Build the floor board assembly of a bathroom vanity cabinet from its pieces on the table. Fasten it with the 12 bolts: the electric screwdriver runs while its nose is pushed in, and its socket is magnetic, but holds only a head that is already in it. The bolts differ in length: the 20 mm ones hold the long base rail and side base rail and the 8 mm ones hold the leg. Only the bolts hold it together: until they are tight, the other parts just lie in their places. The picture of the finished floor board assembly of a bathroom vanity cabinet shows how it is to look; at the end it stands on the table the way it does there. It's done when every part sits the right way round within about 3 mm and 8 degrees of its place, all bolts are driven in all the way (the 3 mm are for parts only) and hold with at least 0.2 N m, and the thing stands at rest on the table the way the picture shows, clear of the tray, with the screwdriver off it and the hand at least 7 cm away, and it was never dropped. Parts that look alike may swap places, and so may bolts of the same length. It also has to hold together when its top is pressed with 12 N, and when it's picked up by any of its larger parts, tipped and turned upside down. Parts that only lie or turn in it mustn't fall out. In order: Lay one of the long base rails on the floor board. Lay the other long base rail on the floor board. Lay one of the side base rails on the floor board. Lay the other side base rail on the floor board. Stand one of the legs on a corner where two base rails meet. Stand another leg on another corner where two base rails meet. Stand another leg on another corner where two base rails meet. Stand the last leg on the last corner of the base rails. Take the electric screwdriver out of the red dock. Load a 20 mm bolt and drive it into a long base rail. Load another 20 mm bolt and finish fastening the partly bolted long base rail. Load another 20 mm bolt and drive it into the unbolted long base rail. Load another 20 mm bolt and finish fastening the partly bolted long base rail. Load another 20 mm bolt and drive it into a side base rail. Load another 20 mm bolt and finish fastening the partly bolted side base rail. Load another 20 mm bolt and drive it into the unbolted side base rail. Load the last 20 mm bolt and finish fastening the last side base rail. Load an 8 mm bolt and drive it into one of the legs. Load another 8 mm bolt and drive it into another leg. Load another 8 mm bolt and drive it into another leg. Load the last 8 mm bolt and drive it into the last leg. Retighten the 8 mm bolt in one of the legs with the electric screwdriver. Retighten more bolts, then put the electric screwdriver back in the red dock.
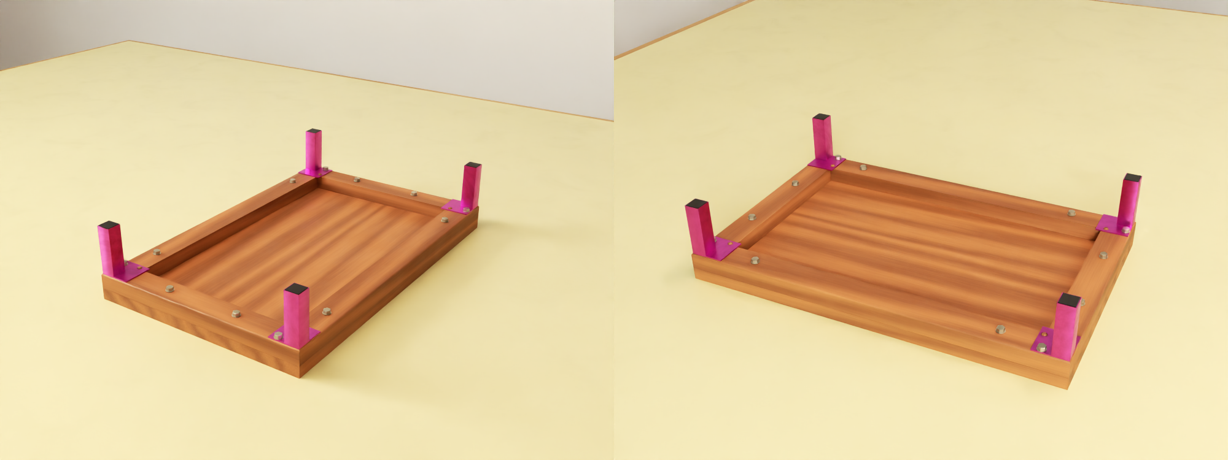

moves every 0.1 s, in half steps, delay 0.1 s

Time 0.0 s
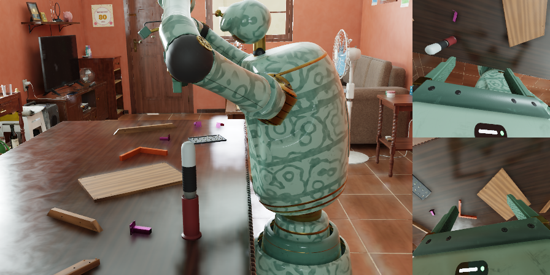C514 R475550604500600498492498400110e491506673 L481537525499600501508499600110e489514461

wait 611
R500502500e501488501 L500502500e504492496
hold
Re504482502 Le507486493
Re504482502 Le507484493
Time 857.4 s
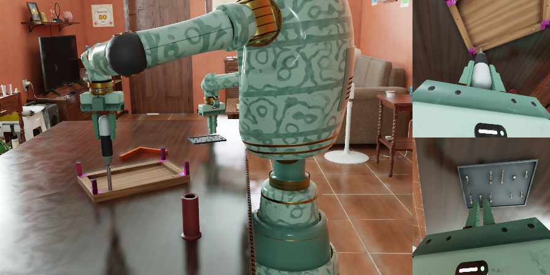C514 R502616708499600499410498457009e570544689 L424574542501600502600499493032e456512478

R500512500
R499506499
R499504499
R500502500
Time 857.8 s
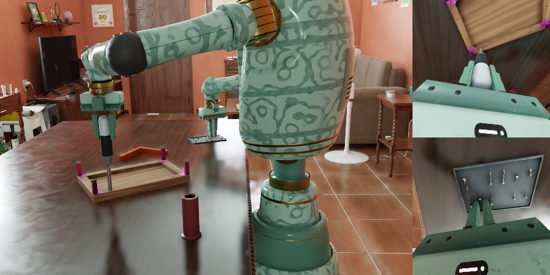C514 R503619707499600499408498460009e569545688 L424574542501600502600499493032e456512478

hold
R500500500500500500491
hold
hold
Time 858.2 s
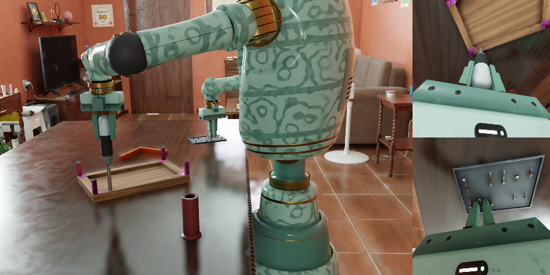C514 R503619707499600499408498460008e569545687 L424574542501600502600499493032e456512478

hold
hold
hold
hold
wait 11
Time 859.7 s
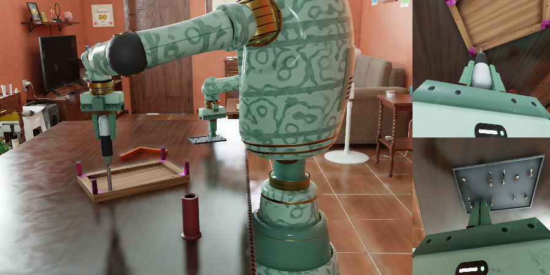C514 R503619707499600499408498460002e569545687 L424574542501600502600499493032e456512478

hold
hold
hold
hold
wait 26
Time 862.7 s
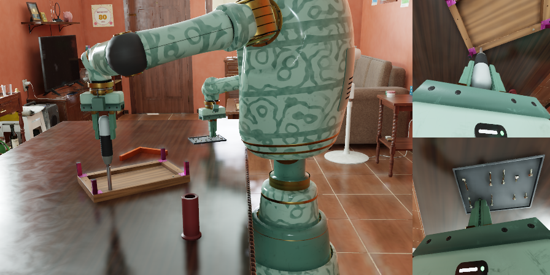C514 R503619707499600499408498460002e569545687 L424574542501600502600499493032e456512478

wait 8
R500498500
R497488500
R496476496500498500500e504498502
R494462487499490501500
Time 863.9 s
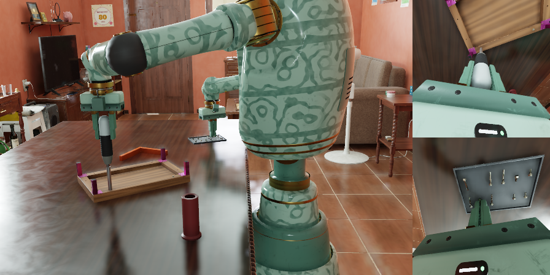C514 R503618707499600499408498460002e569545688 L424574542501600502600499493032e456512478

R491454476497478503500
R485454465494462505500
R479460454491450508500
R475462447492442510500
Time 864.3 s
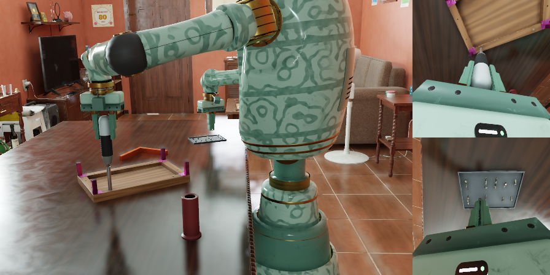C514 R500609703496600497416495445002e571543690 L424574542501600502600499493032e456513478

R474464445494440511500
R474464445495440513500
R473466446494440514500
R473466446497442514500
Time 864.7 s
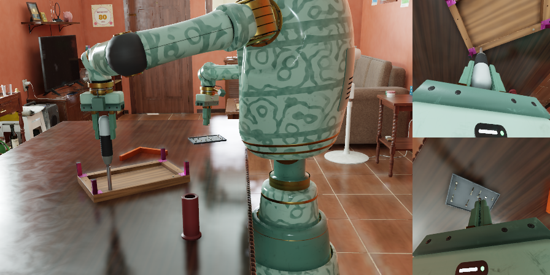C514 R495601691490599489449486415002e571541690 L424574542501600502600499493032e456513478

R471466445499442517500
R471472442501442518500e491514490
R471478442501442518500
R473488444502444520500
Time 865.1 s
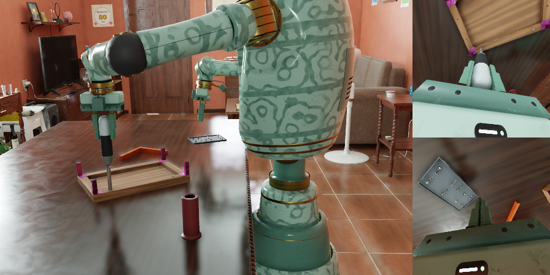C514 R489594679484597483493481402002e569543689 L424574542501600502600499493032e456512478

R473494444505444523500
R473498444507444523500
R471500445509444522500
R471500445510446523500e488530475
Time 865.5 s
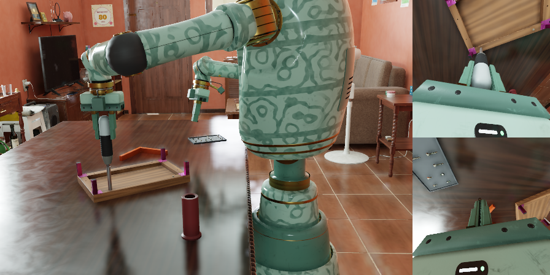C514 R482592667477595478538487408002e566547686 L424574542501600502600499493032e456512478

R474500445512446525500
R477498445513446526500
R477496445516446526500
R474498445519446526500
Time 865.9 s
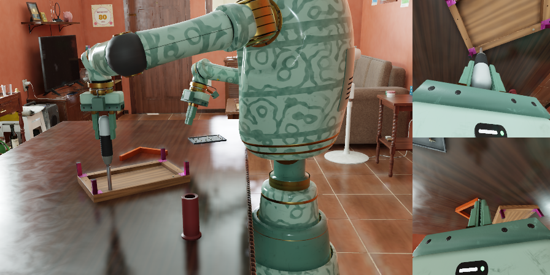C514 R476592655470592474572505431002e564552681 L424574542501600502600499493032e456513478

R473500446519448526500
R471500448520450525500e486522472
R471500448521450526500
R473498446524452527500
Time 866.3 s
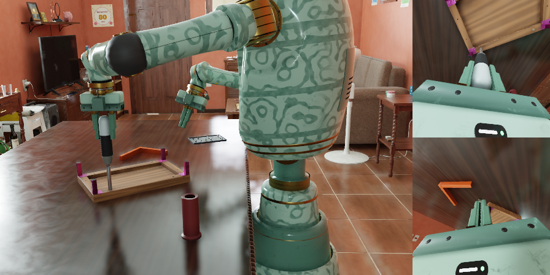C514 R470592643462589474590528467002e560557676 L424574542501600502600499493032e456513478

R474498448527452527500
R474498448529452525500
R474496445529454525500
R474496445531454525500
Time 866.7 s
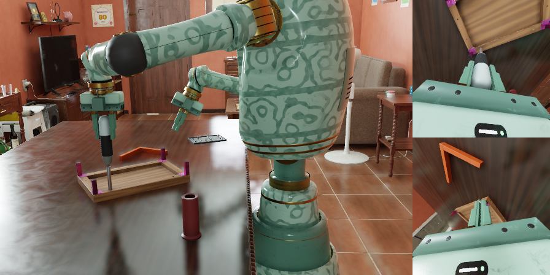C514 R464592631455586475587549509002e556560671 L424574542501600503600499493032e456513478

R473500446533454524500
R473504446533456524500
R474508448536458524500
R475512449537458523500e476508473
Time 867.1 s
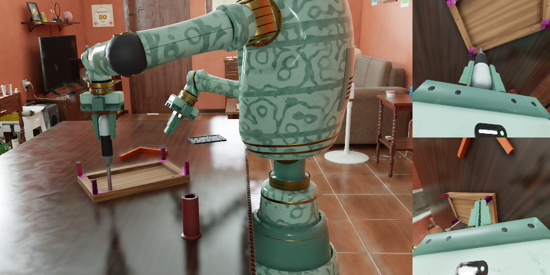C514 R459592619447582479567556549002e550561667 L424574542501600503600499493032e456513478

R474516448539458522500
R474518448540460520500
R475518447542460519500
R474518448543462517500
